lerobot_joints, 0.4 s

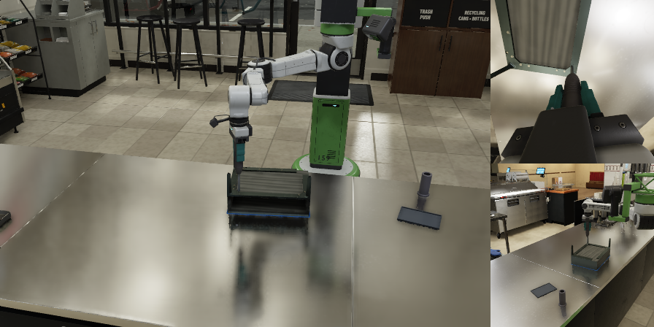R joints 58 86 -86 73 84 -92 -102, 902 -311 237, 1 -1 -100, 90 44 0, 32. Torso joints 436. Base. Camera 2366 3 965, -87 -17 -45, -19 98 -1
{"j1.pos": 58.2, "j2.pos": 85.7, "j3.pos": -86.3, "j4.pos": 73.2, "j5.pos": 84.4, "j6.pos": -92.1, "j7.pos": -101.5, "grip.pos": 34, "t1.pos": 435.6, "forward.pos": 0.0, "left.pos": 0.0, "turn_left.pos": 0.0}

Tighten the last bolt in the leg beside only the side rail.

{"j1.pos": 58.2, "j2.pos": 85.3, "j3.pos": -86.6, "j4.pos": 73.1, "j5.pos": 84.1, "j6.pos": -91.8, "j7.pos": -101.5, "grip.pos": 23, "t1.pos": 435.2, "forward.pos": 0.0, "left.pos": 0.0, "turn_left.pos": 0.0}
